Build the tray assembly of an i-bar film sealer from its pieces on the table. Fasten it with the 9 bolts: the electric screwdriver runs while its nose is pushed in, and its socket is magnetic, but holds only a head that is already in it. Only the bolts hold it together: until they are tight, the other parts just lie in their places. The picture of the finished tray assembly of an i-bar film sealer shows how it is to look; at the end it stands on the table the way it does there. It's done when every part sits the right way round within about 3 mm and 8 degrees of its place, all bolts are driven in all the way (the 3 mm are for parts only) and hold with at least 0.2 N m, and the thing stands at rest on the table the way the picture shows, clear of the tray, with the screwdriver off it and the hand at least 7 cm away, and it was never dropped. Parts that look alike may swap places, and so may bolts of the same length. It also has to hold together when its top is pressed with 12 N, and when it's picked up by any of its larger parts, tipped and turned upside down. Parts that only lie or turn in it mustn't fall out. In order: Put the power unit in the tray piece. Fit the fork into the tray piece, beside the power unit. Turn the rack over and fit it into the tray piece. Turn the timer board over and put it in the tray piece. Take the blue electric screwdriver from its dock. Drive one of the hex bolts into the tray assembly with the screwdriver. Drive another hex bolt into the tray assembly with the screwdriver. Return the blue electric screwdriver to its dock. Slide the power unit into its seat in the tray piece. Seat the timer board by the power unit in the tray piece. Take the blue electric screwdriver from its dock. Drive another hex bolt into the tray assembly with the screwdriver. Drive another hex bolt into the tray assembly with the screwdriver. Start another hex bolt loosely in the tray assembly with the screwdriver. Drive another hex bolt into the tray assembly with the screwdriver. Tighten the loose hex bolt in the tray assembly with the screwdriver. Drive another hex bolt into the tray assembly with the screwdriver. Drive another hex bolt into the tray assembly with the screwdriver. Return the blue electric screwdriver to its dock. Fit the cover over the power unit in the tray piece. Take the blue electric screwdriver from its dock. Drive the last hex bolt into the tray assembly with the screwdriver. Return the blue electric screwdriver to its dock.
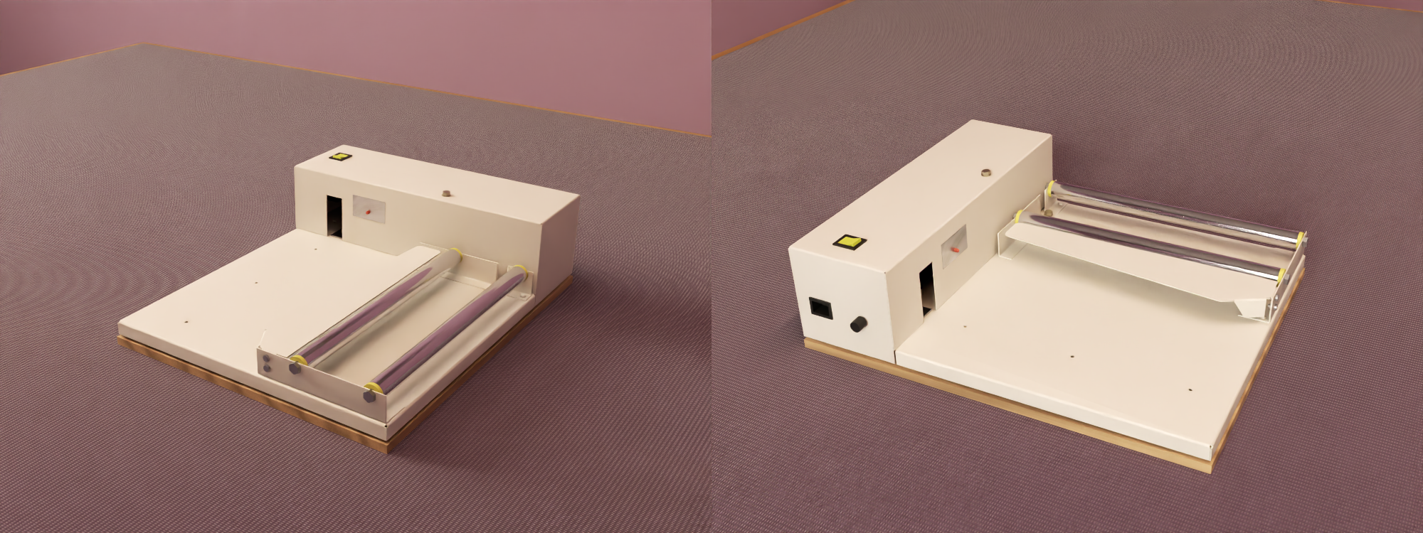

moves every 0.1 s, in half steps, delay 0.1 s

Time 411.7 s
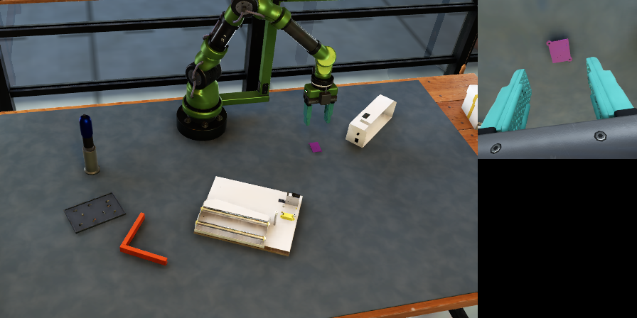C542 R588786612504599486597500524059e522685614

hold
hold
hold
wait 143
R500502498498500498486
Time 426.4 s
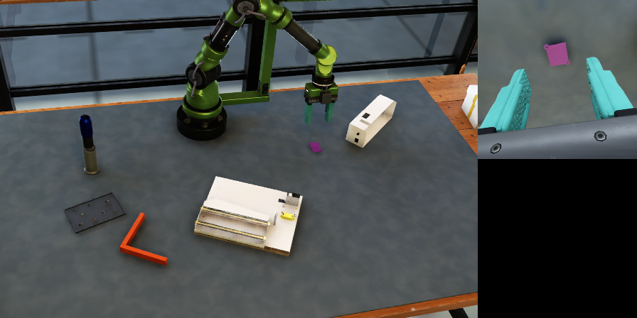C542 R588787612504599486597500524059e522685614

R500508498490500497500
R500516498480500495500
R501524496471500494500
R499530494461500492500
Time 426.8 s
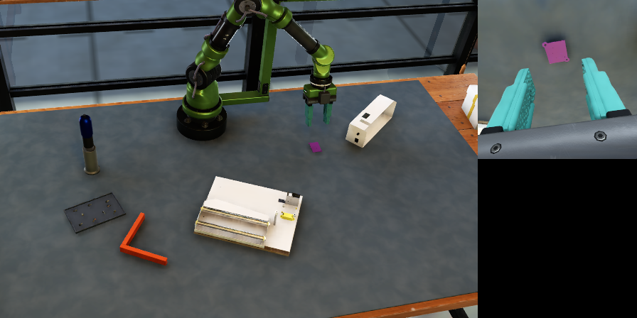C542 R588790611507596473597500524045e524685617

R499536494455500490500e544518518
R501538490455500490500e554528506
R504538486463500491500e556532502
R504538484473498492500e553534499
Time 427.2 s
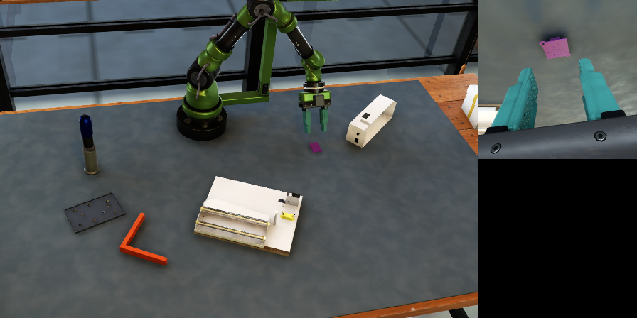C542 R588798609514582444597500524045e536691620

R503536482483498494500e542532488
R503534480490500497500e533528478
R505528480
R504522484e515518478
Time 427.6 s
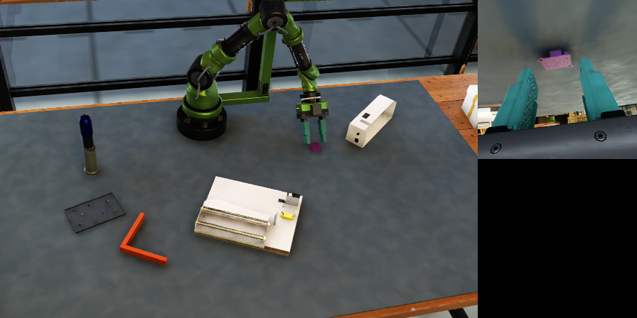C542 R589806605516576437597500524045e543697617

R504514488
R501508492500500500460e506510483
R501504496500500500460
R500502498500500500460
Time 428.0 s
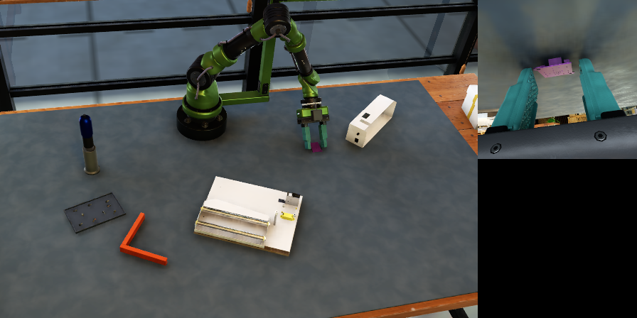C542 R589808603516576437597500524038e545699613

R504502501500498500462
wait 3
R500502500
hold
hold
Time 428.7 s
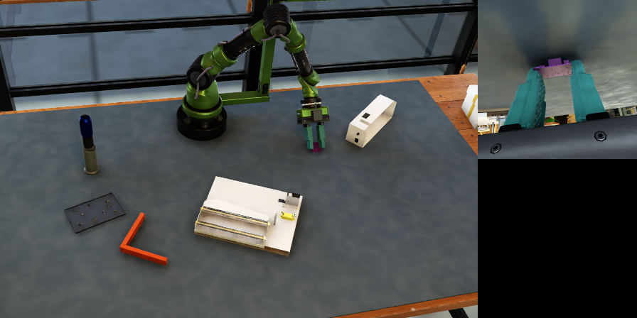C542 R589808603516576437597500525030e545699613

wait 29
R500498500
R500492500
R500480500e488492488
R500468500
R500458500
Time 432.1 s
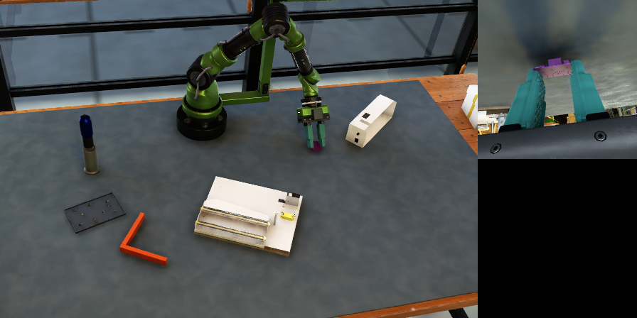C542 R589805603516576438597500525030e542697612

R500450500
R500452500
R502462500
R502474498
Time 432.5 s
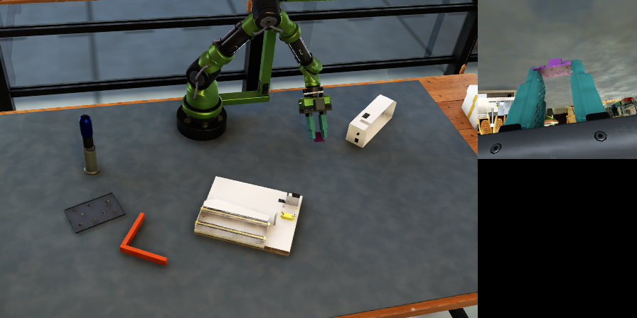C542 R589795603516576438597500525030e535692614

hold
R500498500
hold
hold
hold
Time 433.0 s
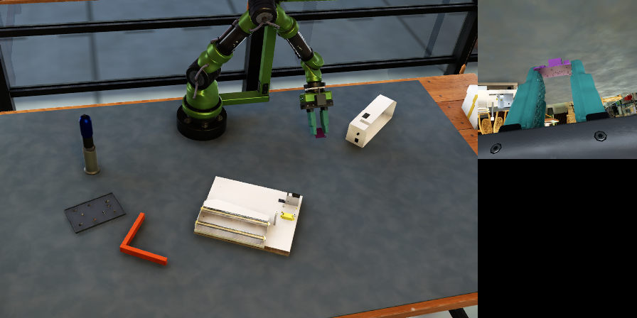C542 R590792603516576437597500525030e534691614

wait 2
R498500500
R491502495502502500500
R480506487504508501500
R467510479506512501500
R453514473510516501500
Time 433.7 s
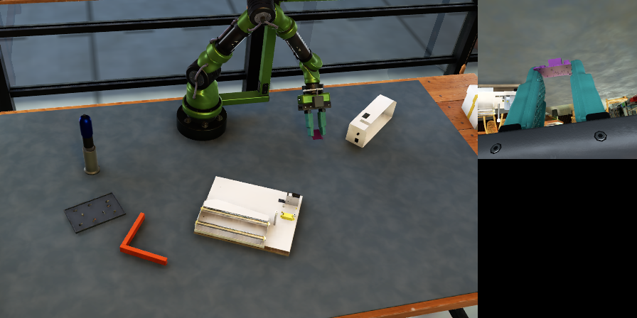C542 R585794600513578439598500520030e532690613

R439516473514518502500
R431516476516520502500e462480501
R426518479520522501500
R427516488522520501500e454478512
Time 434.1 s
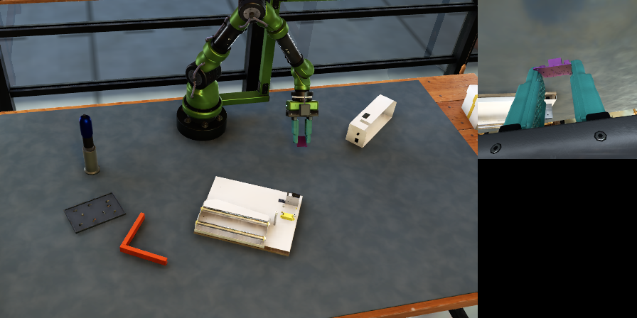C542 R571797595503585448600499505030e523686612

R430514496524518501500
R437510501524516499500e455482518
R445508506524514499500
R454506512524512499500
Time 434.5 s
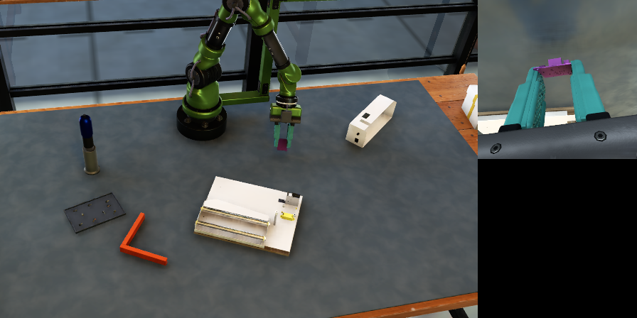C542 R557800595498593464600499492030e513682616

R460504514525508497500e467488522
R466502515525506497500
R471502518525506497500
R475500519523506497500
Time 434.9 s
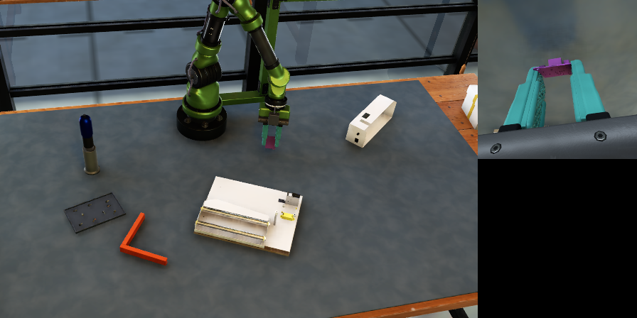C542 R549801598498598482599499487030e507680619

R477500521523504497500
R481498522525504495500
R485498522527502496500
R488496525529502496500
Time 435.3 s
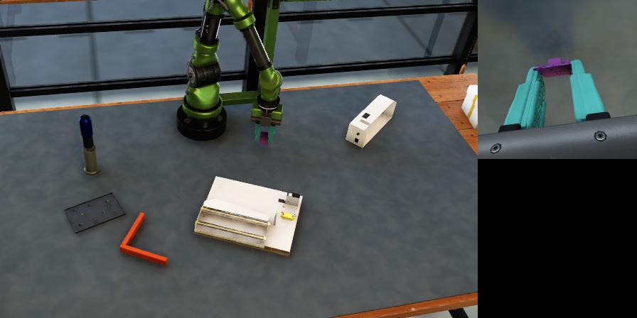C542 R544800603501600501599499484030e503679621

R490494529531502494500e498500502
R494490531535502493500
R501488533542502492500
R511482534550506491500
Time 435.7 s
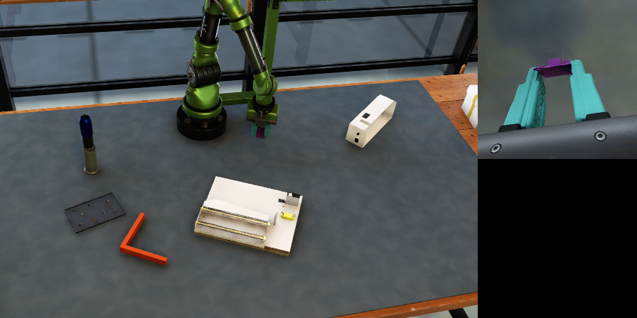C542 R543798609506596527598499481030e503679619

R524474534554510488500e521512450
R537468523555514486500
R549466509551520485500e526518443
R556462492545528484500
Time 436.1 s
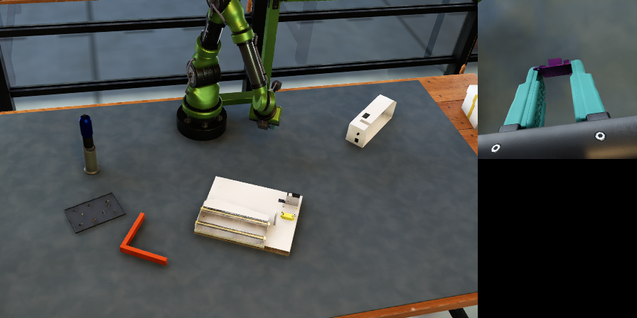C542 R551792614520576561595499470030e508683608

R560460474539532483500e520518458
R561460456533536482500
R557460443527538484500e512514471
R548462432520540487500
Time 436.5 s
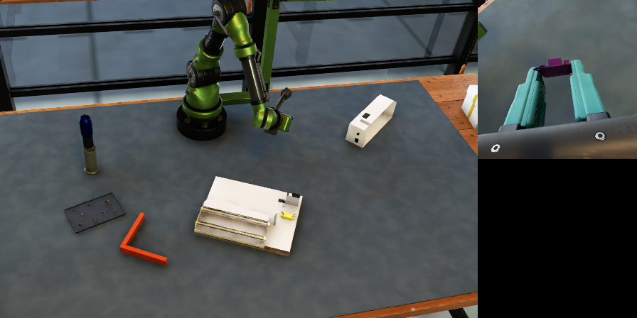C542 R564783605546555569584499445030e511686599

R538468435516536488500e502506486
R524476445512530490500
R513484464507520493500
R507490481
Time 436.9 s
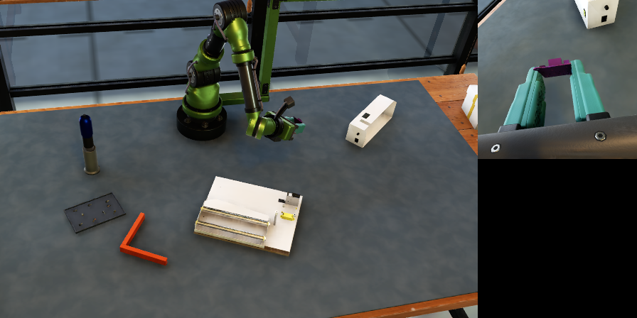C542 R570777594565545562569499428030e511687597

R503496494500502500500
R500500500
hold
hold
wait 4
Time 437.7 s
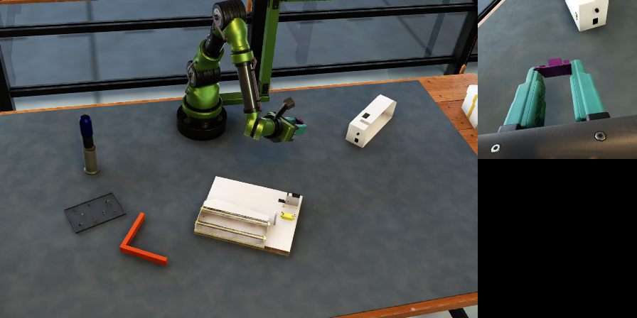C542 R570776593565545561569499427030e511687597

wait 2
R500508500
R500524500
R500542500
R498562502
R498576502
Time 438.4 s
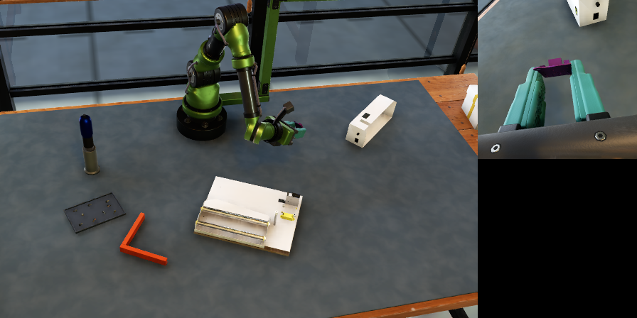C542 R570783593565545561569499428030e514692590

R500578498
R503570496e529546456
R502556498
R500540500
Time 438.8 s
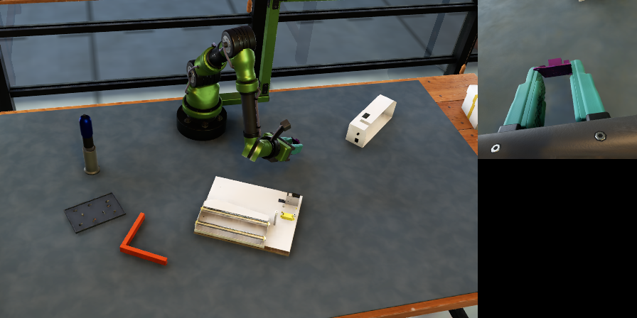C542 R570799593565544562569499428030e519702580

R500526500
R500516500
hold
hold
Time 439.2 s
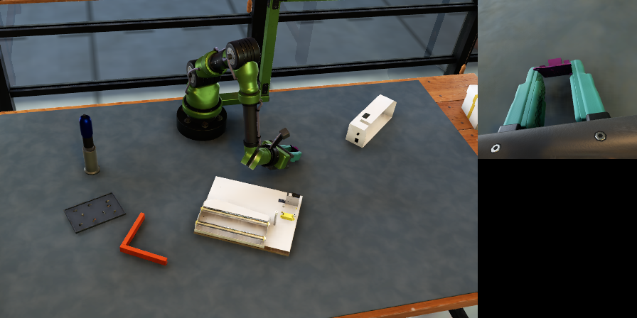C542 R570805593565545561569499428030e521705577

hold
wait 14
R500502500
R500504500
R500506500
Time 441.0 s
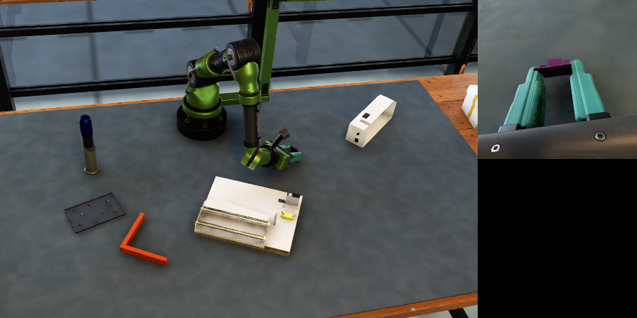C542 R570805593565545561569499427030e521705577

R498508500
R498506500500502500500
R500504500500502500526
hold
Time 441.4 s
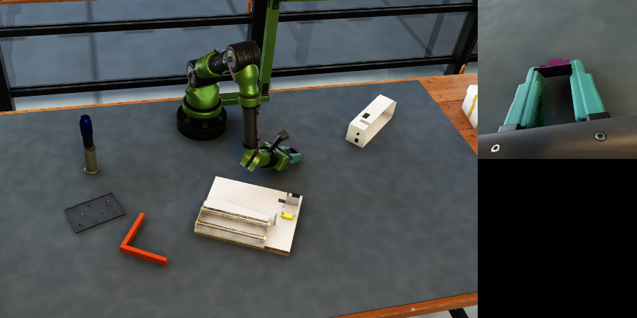C542 R570806593566545561568499427030e521706576

hold
hold
hold
hold
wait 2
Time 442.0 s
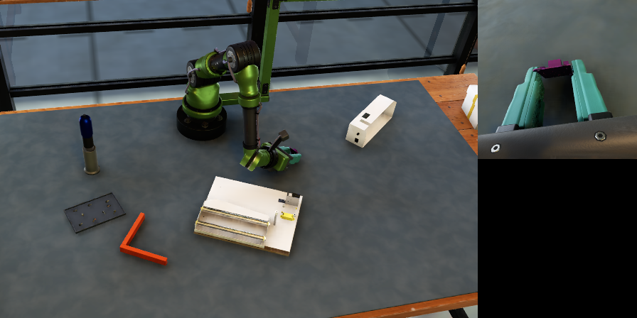C542 R570806593566545561568499427047e521706576

hold
hold
hold
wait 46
R496498497
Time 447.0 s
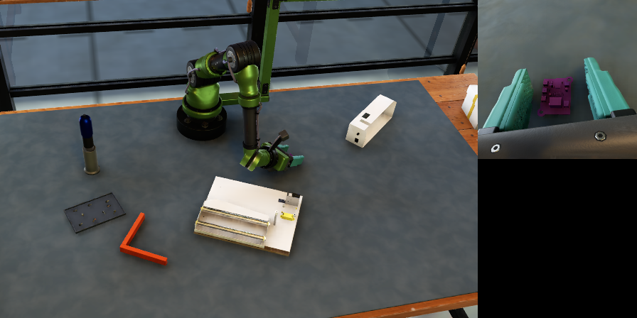C542 R570806593566545561568499427056e521706576

R491494493
R484490486
R477486477
R473484474496498499482
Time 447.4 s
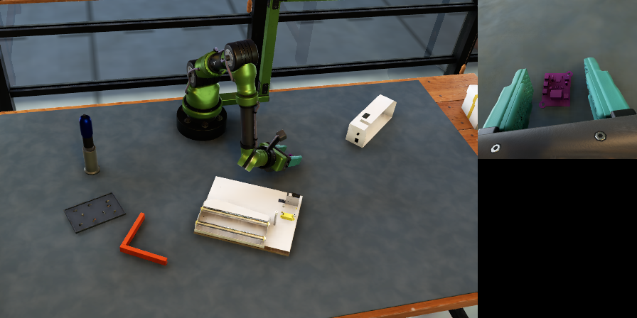C542 R567804590566545561568499427056e518705576

R473482476492496499500
R478482481484492500500
R486484488474486500500
R492486497468480499500
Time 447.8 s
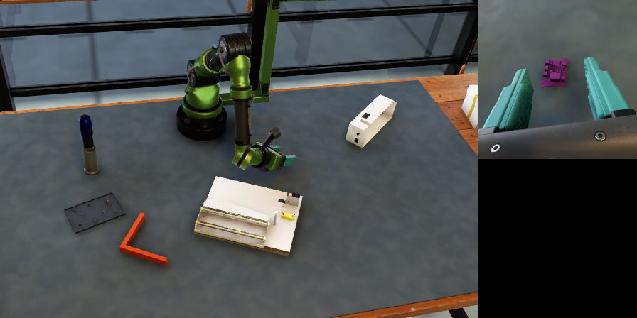C542 R562800585562552559573490432056e515699581

R499488504462476501500
R501490508459472502500
R501492508459468502500
R503492508459466502500
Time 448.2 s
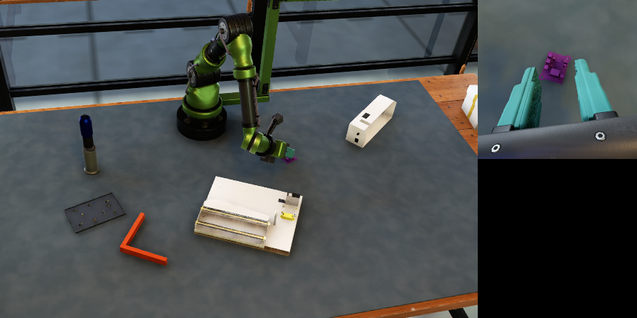C542 R562798587550569552585473455038e515691592

R503490508461464505500
R503488507463462507500
R503488507465460507500
R503488507469460508500
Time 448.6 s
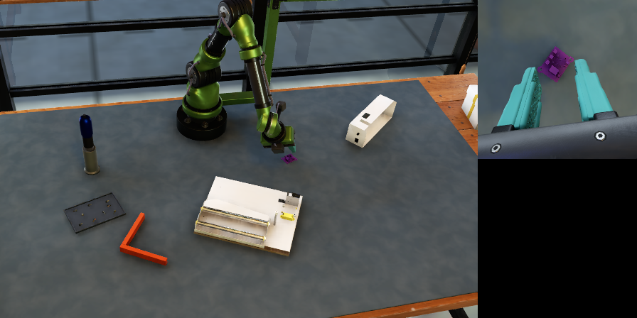C542 R562796588533585541594468490038e514686603

R501490504470460510500
R501490504472458510500
R503488507474456512500
R503488507476454515500
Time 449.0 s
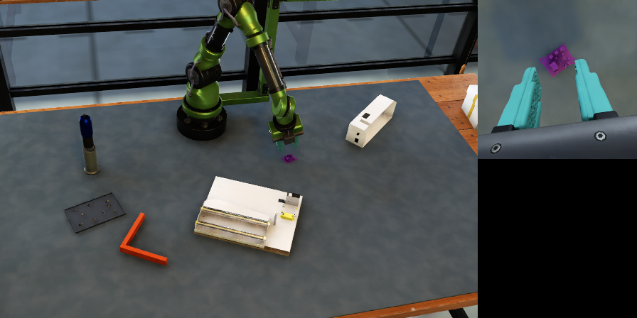C542 R563793589514594529594477527038e515684610

R501488506480454515500
R501488504484458514500
R501488504486462514500
R499490504488468512500
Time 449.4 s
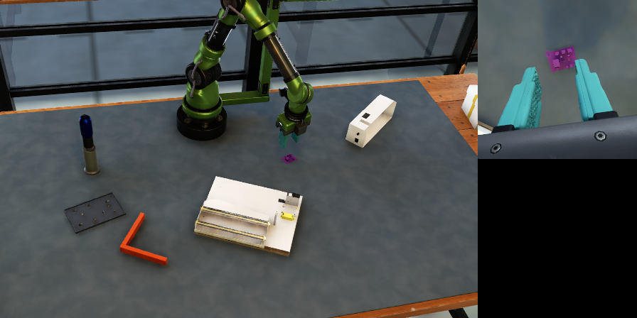C542 R563790590496598518581493558038e517683613

R500492502492476511500
R502496502497486508500
hold
R500500500
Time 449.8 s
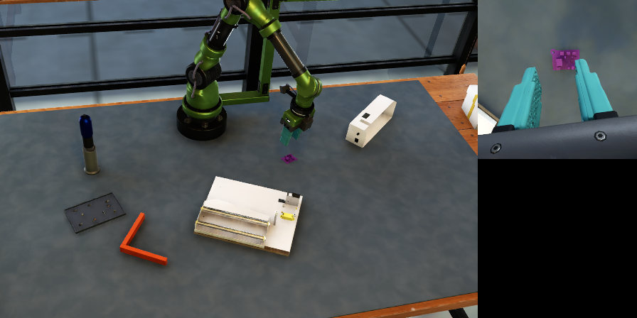C542 R563789591489598513574500568038e518684614

hold
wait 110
R500506500500502500486
R500518498500504500500
R501532496500508500500
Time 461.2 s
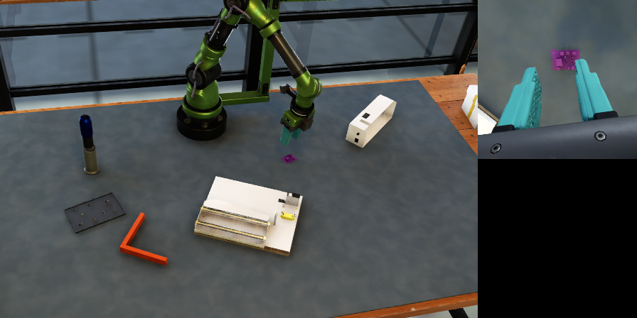C542 R563790591489599513574500567038e519684613

R501544496498514500500
R500550498498516500500
R500550500500514500500
R500544500500508498500
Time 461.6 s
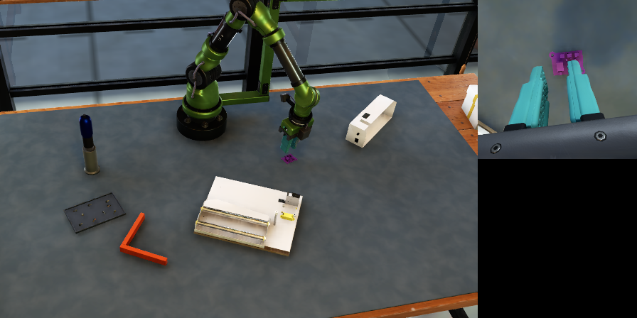C542 R563800590490599514581500559024e525687609

R500536502500504498500
R497526504
R497518504
R497512504
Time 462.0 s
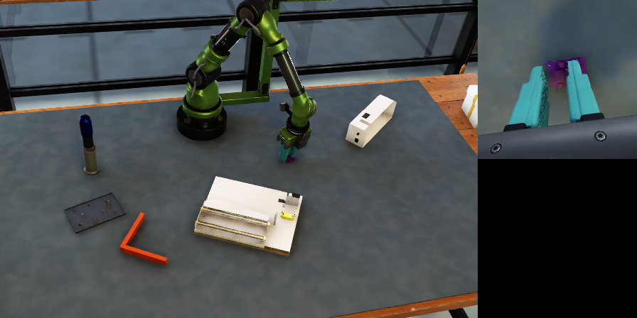C542 R563807591491599514582499557024e528690607

hold
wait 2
R500502500500500500477
hold
hold
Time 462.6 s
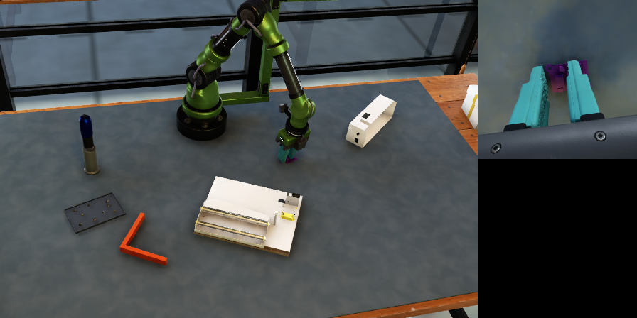C542 R563808591491599514582499557023e528690607

hold
R500502500
hold
hold
hold
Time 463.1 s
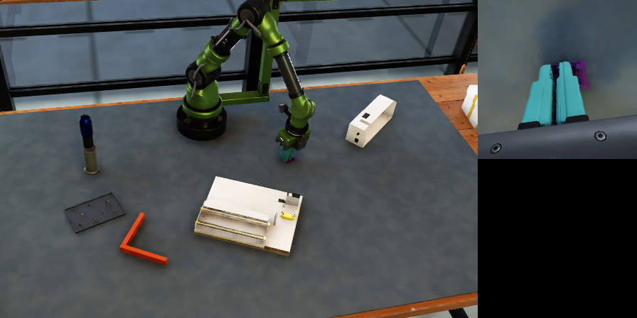C542 R563808591491599514582499557007e528690607

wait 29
R500498500
R498492498
R497480492500502500500
R498470484500506500500
R498460473500512500500
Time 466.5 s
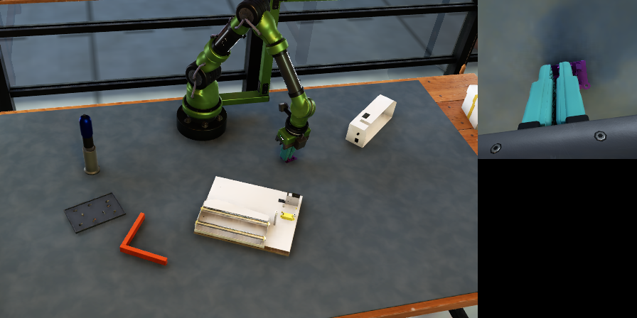C542 R563805590492599514583499556007e525688608

R496456459500518500500
R496454443500524500500
R495456433500530500500
R497460425500534500500
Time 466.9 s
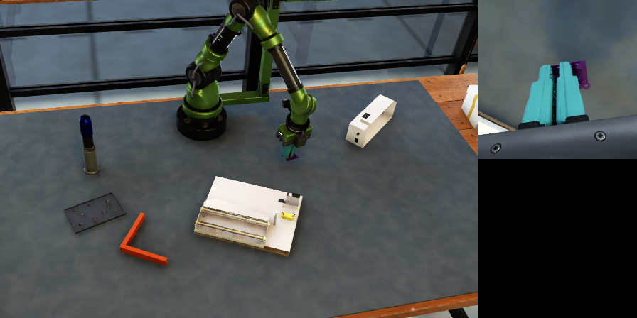C542 R562795579494599515591499542007e521687607

R494468416500536500500
R490476412500536500500
R490482412500536500500e515518468
R492490412502538500500
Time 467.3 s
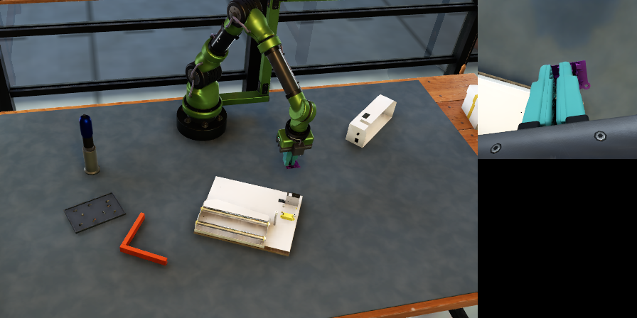C542 R560789561499599517599499516007e522689601

R494500412502538500500
R494508414502536500500
R495516424502532500500
R495524439502526500500
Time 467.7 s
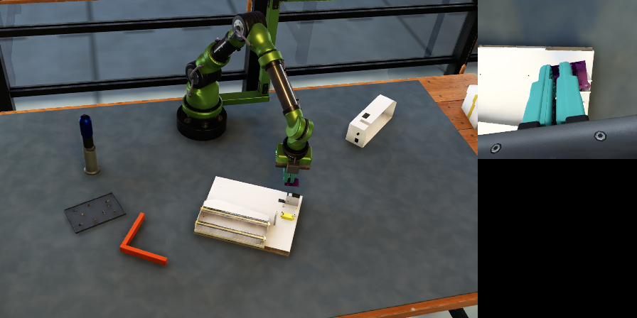C542 R559789542503598519599499488007e526697590

R498532455500520500500
R500534472500512500500
R500532484500506500500
R499526494
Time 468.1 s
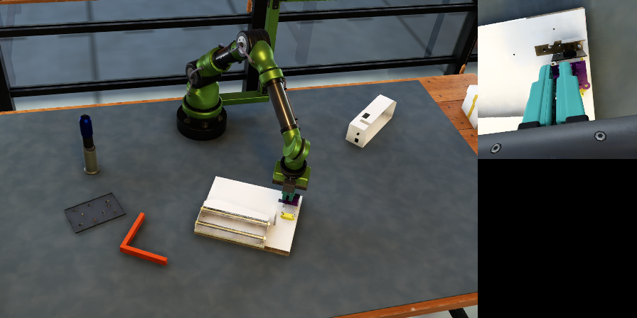C542 R559796533505598519597500475007e528703583

R500520498
R502512500
hold
hold
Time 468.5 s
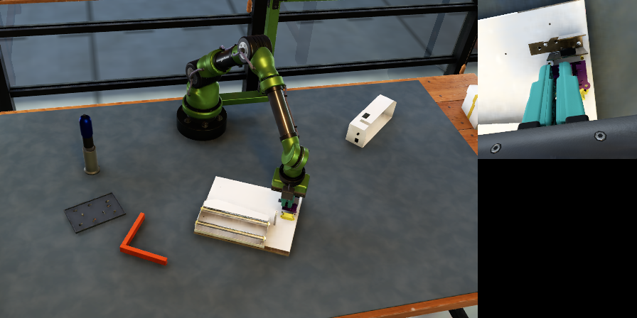C542 R559800532505598519597500474007e529704583

hold
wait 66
R500502500
R498506500498500500500
R498508502
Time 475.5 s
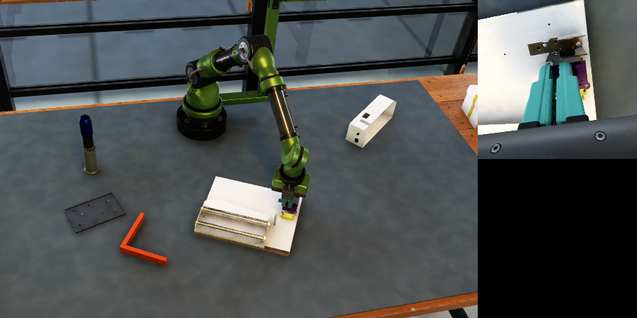C542 R559800532505598519597500474007e529704583

R500508502498500502500
R500508500496500501500
R500510500
R500508500
